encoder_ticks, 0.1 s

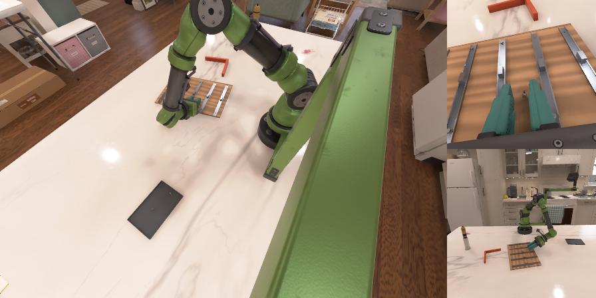R joints -28 48 8 108 -90 92 -49, 374 36 33, 18 -86 -48, -98 -21 0, 22. Camera 12 442 530, 24 -44 -87, -88 -48 0
1735,2589,2135,3275,1025,3093,1487,22

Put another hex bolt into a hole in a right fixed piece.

1674,2649,2090,3243,990,3169,1481,22
